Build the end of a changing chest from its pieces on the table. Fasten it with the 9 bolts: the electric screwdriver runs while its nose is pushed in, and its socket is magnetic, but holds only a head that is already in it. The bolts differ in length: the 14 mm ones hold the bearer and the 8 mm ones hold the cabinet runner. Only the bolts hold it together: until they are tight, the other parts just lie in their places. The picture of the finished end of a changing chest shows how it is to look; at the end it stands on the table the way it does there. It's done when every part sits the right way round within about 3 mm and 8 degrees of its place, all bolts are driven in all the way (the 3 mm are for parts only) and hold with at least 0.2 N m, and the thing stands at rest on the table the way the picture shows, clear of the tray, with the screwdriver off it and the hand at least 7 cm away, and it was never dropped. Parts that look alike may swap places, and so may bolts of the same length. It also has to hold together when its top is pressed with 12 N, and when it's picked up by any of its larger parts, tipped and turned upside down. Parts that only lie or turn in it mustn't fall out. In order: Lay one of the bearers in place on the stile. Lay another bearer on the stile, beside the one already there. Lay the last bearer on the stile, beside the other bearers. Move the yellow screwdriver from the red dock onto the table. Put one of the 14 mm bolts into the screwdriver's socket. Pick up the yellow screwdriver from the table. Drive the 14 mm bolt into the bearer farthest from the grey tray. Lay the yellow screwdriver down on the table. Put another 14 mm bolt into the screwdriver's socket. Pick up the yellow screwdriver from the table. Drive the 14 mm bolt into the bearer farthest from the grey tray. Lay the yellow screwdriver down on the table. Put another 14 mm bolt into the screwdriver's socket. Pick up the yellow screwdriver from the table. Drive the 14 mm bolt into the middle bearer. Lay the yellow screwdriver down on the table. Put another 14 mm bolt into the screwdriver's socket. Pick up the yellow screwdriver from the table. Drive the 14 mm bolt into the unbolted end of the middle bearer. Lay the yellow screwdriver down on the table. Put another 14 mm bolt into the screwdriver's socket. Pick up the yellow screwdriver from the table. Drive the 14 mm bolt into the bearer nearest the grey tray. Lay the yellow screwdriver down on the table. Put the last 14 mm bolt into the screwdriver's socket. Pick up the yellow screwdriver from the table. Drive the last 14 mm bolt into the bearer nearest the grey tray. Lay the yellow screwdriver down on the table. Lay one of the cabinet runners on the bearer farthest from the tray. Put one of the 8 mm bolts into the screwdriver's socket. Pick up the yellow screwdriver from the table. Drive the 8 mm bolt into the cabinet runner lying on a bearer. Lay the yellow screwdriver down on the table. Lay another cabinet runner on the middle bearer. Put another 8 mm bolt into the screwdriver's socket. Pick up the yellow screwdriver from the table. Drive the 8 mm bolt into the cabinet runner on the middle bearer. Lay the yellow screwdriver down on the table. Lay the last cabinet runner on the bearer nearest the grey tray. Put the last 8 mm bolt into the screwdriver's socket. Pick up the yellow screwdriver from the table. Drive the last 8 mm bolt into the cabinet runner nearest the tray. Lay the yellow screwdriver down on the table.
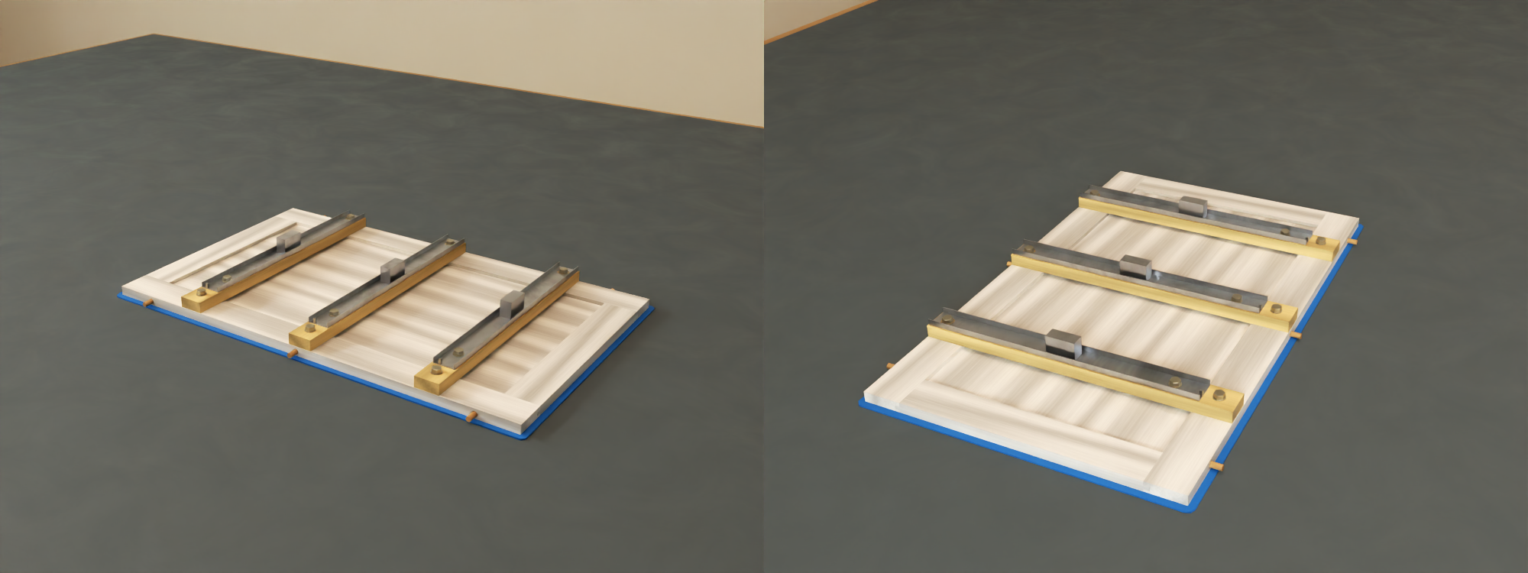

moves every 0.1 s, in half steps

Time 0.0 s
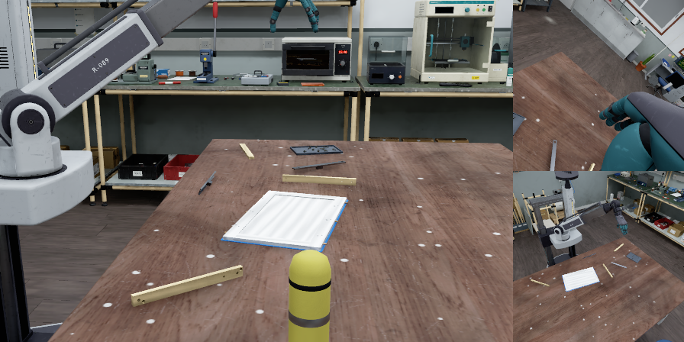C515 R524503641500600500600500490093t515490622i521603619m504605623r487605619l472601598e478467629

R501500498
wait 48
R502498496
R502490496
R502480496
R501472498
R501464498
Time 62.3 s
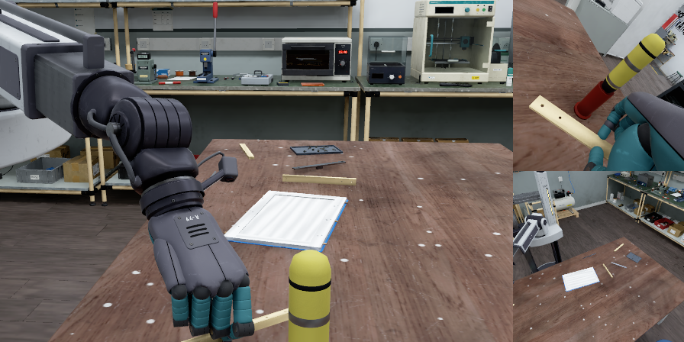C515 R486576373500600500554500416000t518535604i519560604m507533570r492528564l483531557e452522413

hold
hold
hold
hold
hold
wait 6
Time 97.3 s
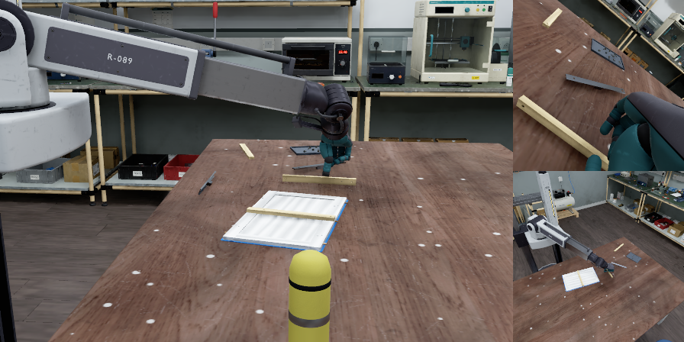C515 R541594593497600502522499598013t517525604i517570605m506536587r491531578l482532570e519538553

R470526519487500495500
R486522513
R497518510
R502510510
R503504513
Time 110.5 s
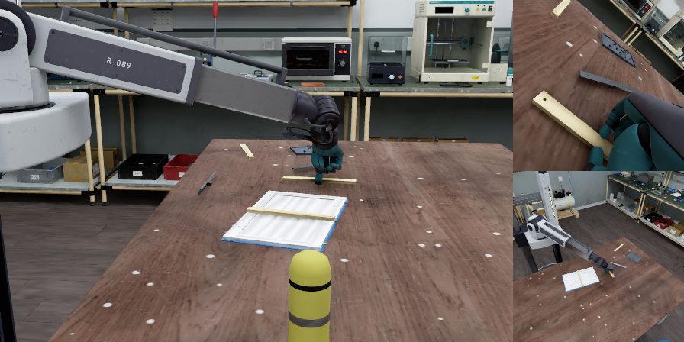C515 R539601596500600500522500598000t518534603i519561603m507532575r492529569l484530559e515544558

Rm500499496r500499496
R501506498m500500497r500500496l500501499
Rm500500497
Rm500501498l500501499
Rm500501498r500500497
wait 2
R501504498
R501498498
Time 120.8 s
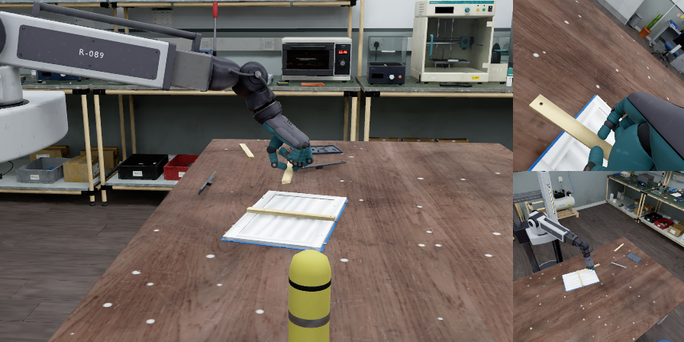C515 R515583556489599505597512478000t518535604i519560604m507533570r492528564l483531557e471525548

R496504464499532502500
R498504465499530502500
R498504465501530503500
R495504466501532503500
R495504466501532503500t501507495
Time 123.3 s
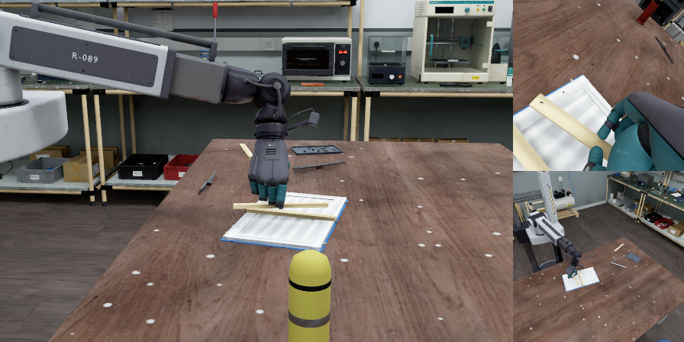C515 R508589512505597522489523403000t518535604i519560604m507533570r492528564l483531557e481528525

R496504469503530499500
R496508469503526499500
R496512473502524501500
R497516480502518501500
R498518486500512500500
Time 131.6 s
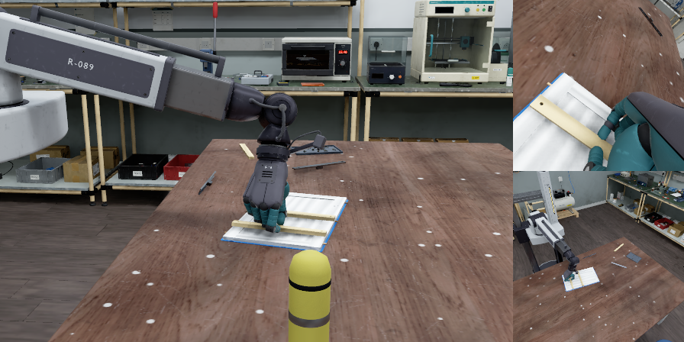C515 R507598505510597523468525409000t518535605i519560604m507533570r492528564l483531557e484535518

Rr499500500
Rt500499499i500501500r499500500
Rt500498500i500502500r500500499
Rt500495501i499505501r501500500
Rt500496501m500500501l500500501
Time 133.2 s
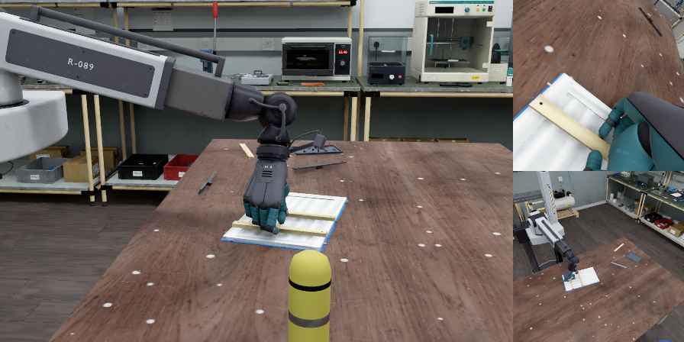C515 R507597505511597523468525409007t518530604i518566605m507536585r492532578l482532571e484535518

R501488498i499502500m499500502
R498480499
R488476505498502499500t500499500i500501500m500500501
R477476511497504496500
R458478517494508495500
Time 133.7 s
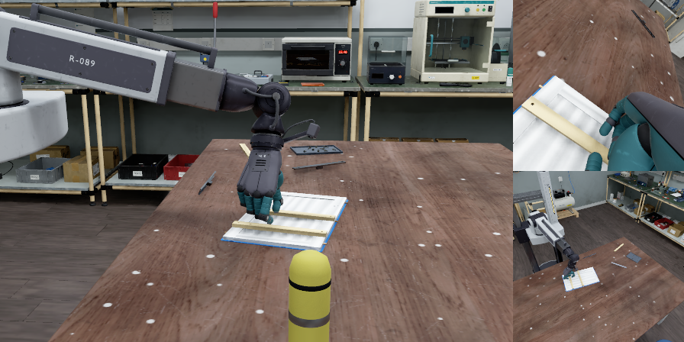C515 R504592507513597521466524409010t517527604i518568605m506536587r492532578l482532571e480531520

R443480523493512492500
R439482527493512492500
R442484526492510494500
R456490520494508495500
R472494511497506496500
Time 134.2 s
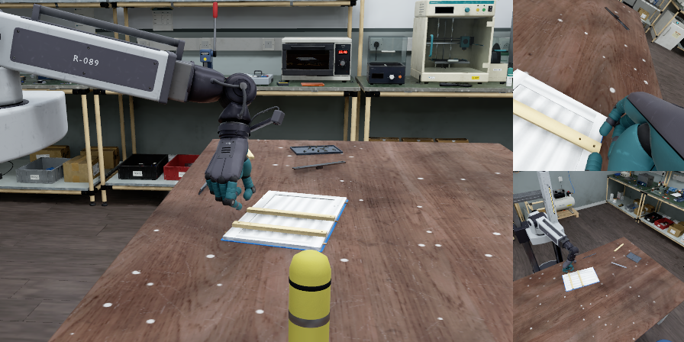C515 R490588513521597513460521411010t517527604i518568605m506536587r492532578l482532571e464528528

R487498503
hold
hold
hold
hold
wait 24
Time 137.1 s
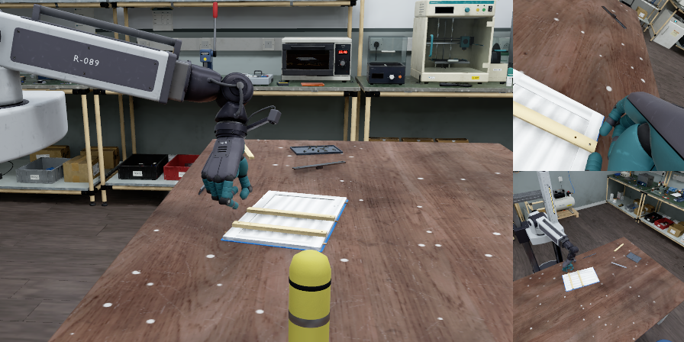C515 R489588513521597513459521411010t517527604i518568605m506536587r492532578l482532571e462527528

R502494501
R501488503
R502484514500492500500
R503484533500484500500
R505488556500474500500
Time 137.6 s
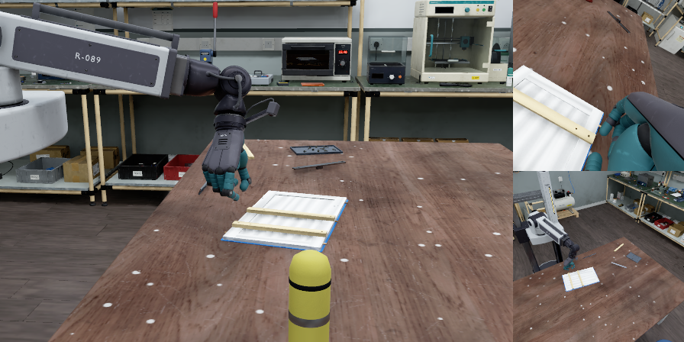C515 R489584519520597514466520408010t517527604i518568605m506536587r492532578l482532571e461525531

R506496572500468500500
R505498579500464500500
R505498583502462501500
R506498586502462501500
R506500584502462501500
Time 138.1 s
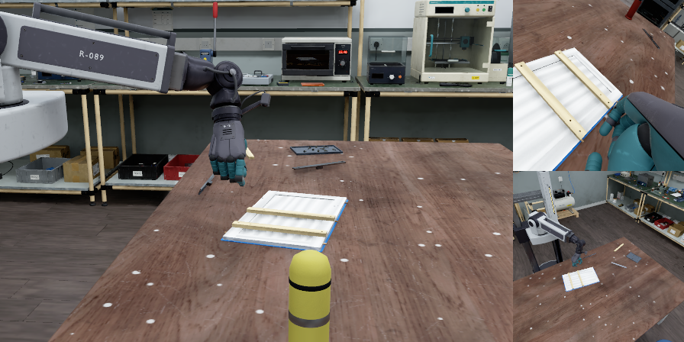C515 R490583542514597519499520402010t517527604i518568605m506536587r492532578l482532571e458524547

R506502584502462501500
R507502582503464499500
R507502582503464499500
R507502582502462501500
R507500582502462501500
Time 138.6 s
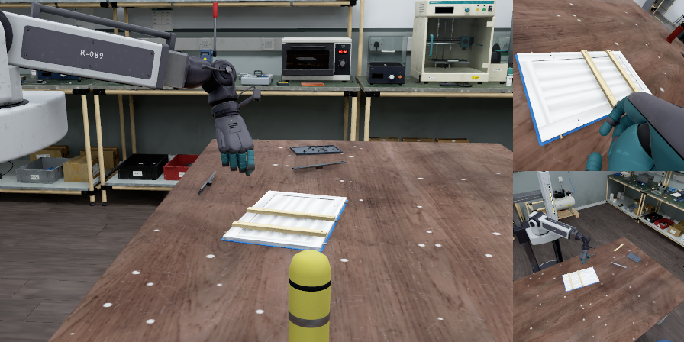C515 R491584565506597523532520407010t517527604i518568605m506536587r492532578l482532571e455525562

R507500582503462499500
R507500582503462499500
R507498582502464501500
R509498583502464501500
R508498585503462499500
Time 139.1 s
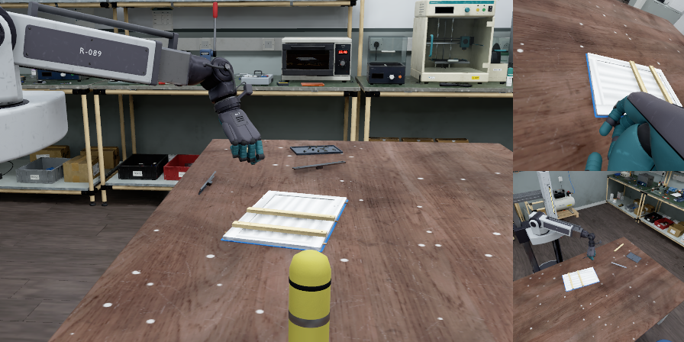C515 R492584585499597524559520421010t517527604i518568605m506536587r492532578l482532571e454525577

R508498585503462499500
R508498585502462501500
R507500587502462501500
R506500584502462501500
R506500584502462501500
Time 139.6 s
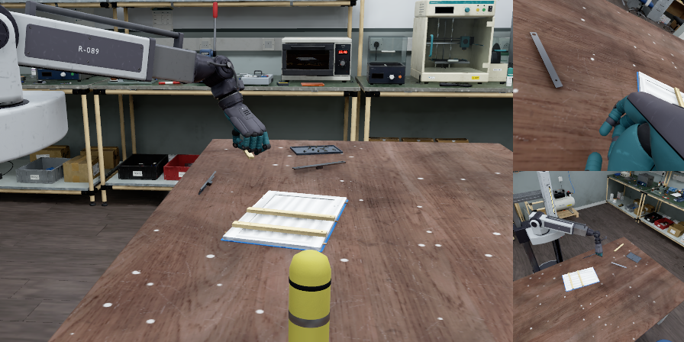C515 R493584611489597522584520450010t517527604i518568605m506536587r492532578l482532571e455525592

R506500584503464499500
R506498584503464499500
R506498584502462501500
R506498584502462501500
R508500585503464499500
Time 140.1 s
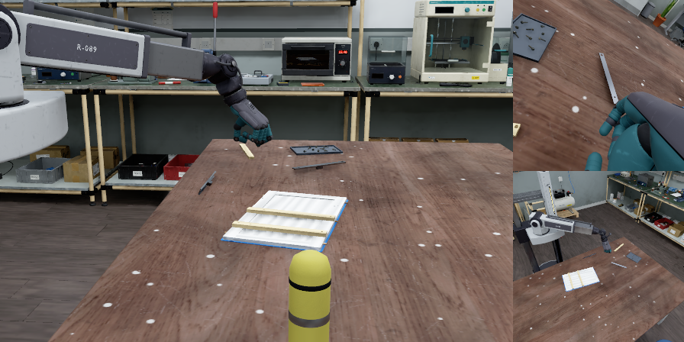C515 R494584632483597517595520478010t517527604i518568605m506536587r492532578l482532571e458525607

R508500585503464499500
R508500585502462501500
R508500581502464501500
R508504576502466501500
R505512561502472501500
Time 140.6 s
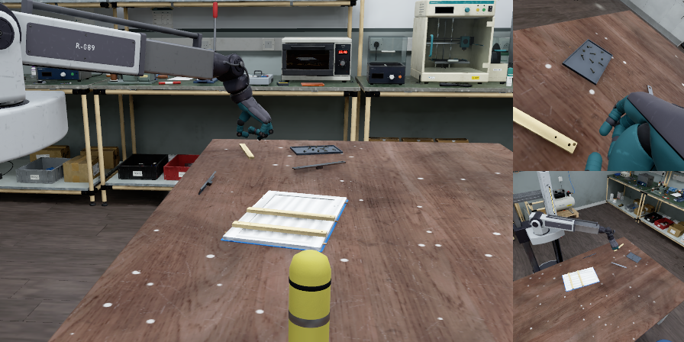C515 R495584656478597510597521513010t517527604i518568605m506536587r492532578l482532571e464526622

R505522539502482501500
R504524518503492499500
R504520505
R501512498
hold
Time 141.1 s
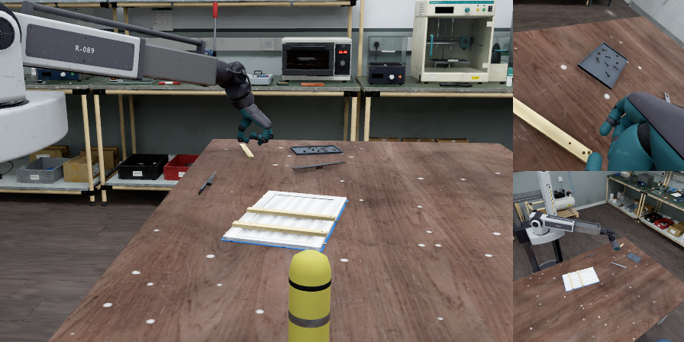C515 R495589660478597510596520519010t517527604i518568605m506536587r492532578l482532571e465531626

hold
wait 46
R503496499
R503490499
R501486503
R495488513497500496500
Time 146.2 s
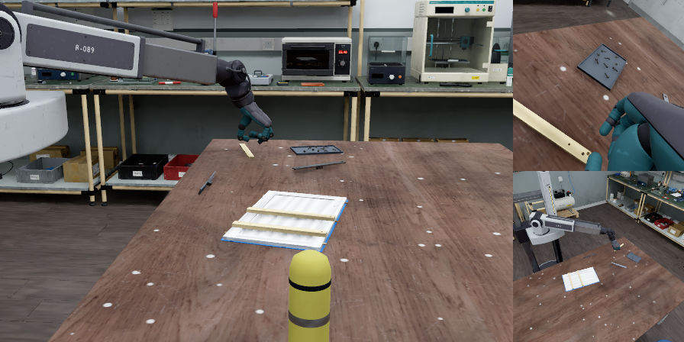C515 R495588660478597510596520519010t517527604i518568605m506536587r492532578l482532571e465530627

R493496528496500491500
R489510544494500486500
R487524556491500482500
R483532563492500480500
R483534561492502480500
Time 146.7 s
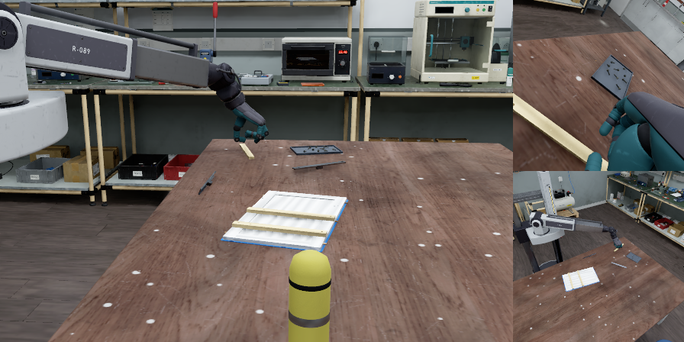C515 R492592673491600504598508518010t517527604i518568605m506536587r492532578l482532571e457535641

R486532549492502485500
R492528534495500488500
R497526519
R500520504
R503512499
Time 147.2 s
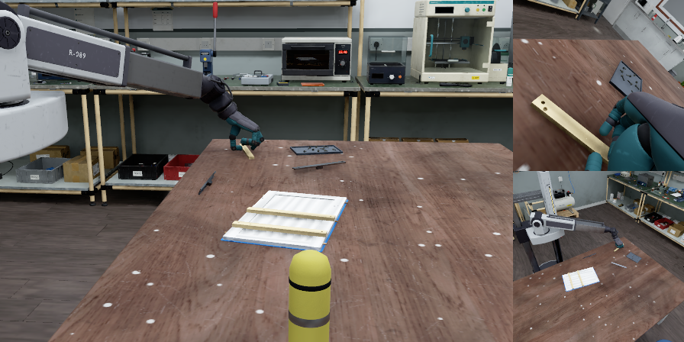C515 R490599681500600499599501517010t517527604i518568605m506536587r492532578l482532571e452543651

R501506498
R501504498
R501502498
hold
hold
hold
hold
hold
Ri499501501
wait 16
Ri499502501
hold
hold
hold
hold
hold
hold
hold
R501504498
R501506498
hold
Rt500503500i500497500
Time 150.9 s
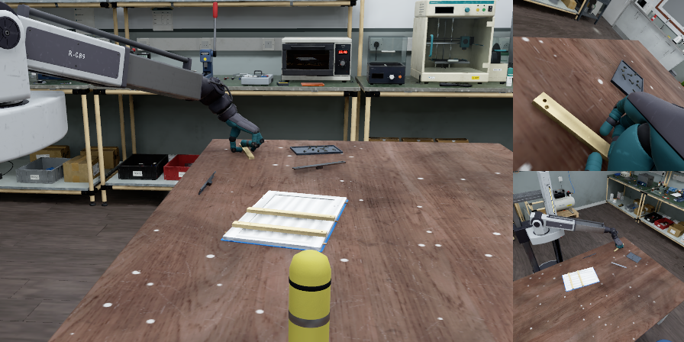C515 R490600681500600500599500517010t517527604i518568605m506536587r492532578l482532571e452544651

Rt500505500i500496500
hold
Ri500496500
Ri501496500
Rt500501500i501496500
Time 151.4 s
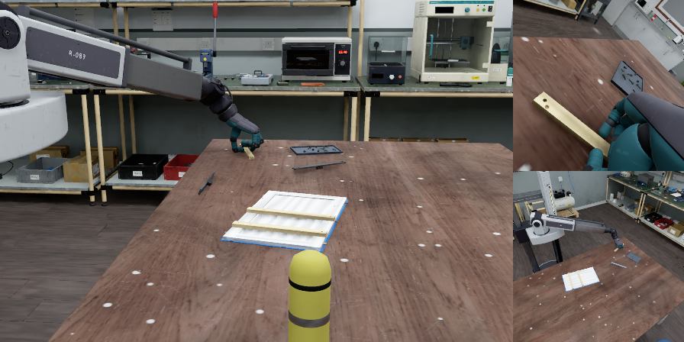C515 R491600681500600500599500517003t517532604i518564604m506536587r492532578l482532571e452544651

Rt500502500i500496500
Rt500503500i500496500
R501504498t500499500i500500501
R501506498t500501499i500498500m500500499r500499498l500500499
Rt501504497i501496498m500498496r500499496l501499496
R499506497t501506497i501495498l502499496
R499506497m500498496r500499496l502499496
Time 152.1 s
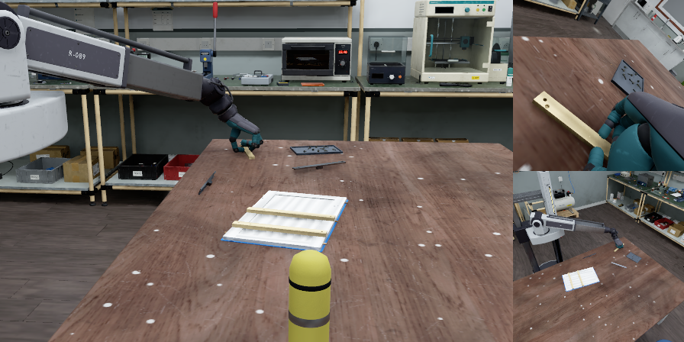C515 R491601681500600500599500517000t518534603i519561603m506535584r492531575l483531568e452544651

Rt500506498i501494498m500498496r500499496l502499496
R501506498m500498496r500499496l501499496
Rm500499496r500499496l501499496
Rm501499496r500499496l501499496
Rm501499496r500499496
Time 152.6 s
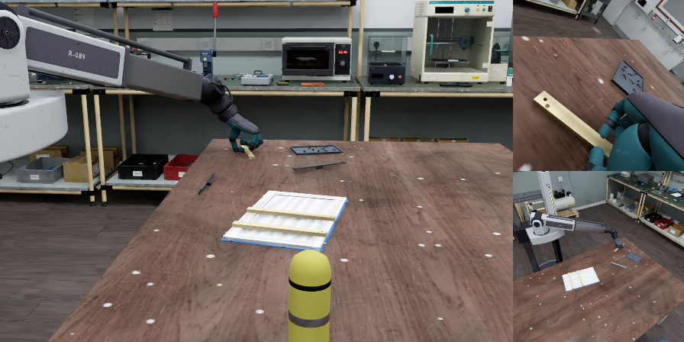C515 R491601681500600500599500517000t518534603i519561603m506533578r492529571l484530561e452544651

Rm500499496r500499496l500500498
Rm500499496r500499496
Rm500500496r500500496l500501499
Rr500500496l500501499
R501504498m500500497l500501499
R500496496m500501498r500500497l500501499
R502490496
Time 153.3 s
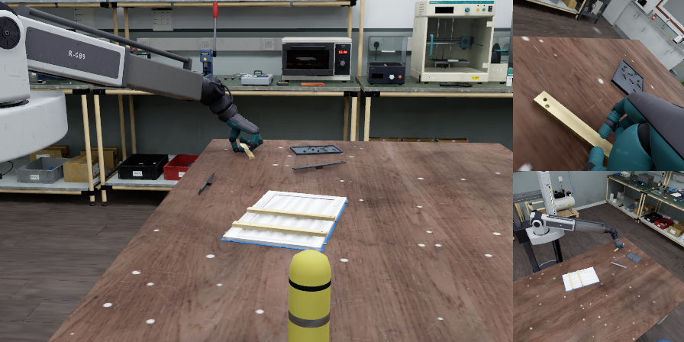C515 R490600681500600500599500517000t518534604i519561604m507532571r492528565l483531557e452544651

R501484498
R501480498
R501480498t501507496i501494498
R501486498
hold
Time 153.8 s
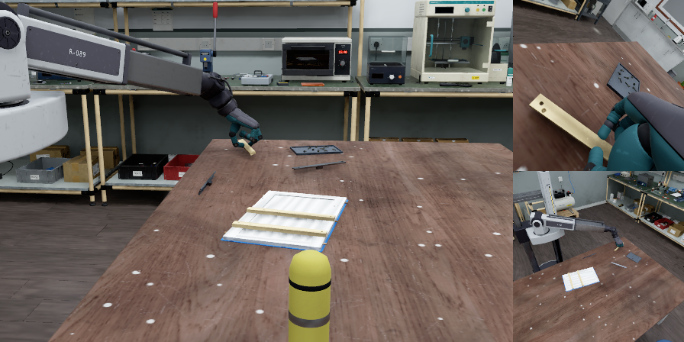C515 R490596681500600500599500517000t518534605i519560604m507533570r492528564l483531556e452540651

hold
hold
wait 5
Ri500495498
hold
hold
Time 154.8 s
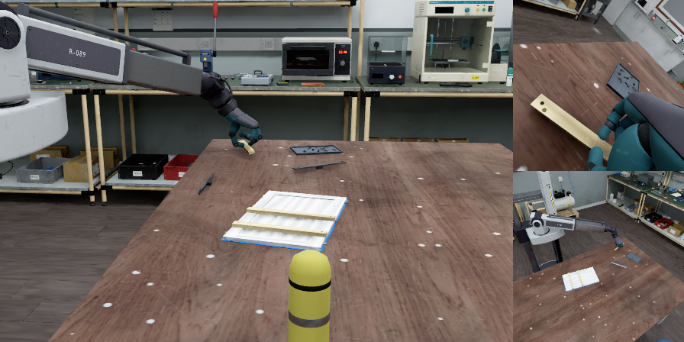C515 R490596681500600500599500517000t518534605i519560604m507533570r492528564l483531556e452540651

Rt500508495
hold
hold
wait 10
Rt501508494
hold
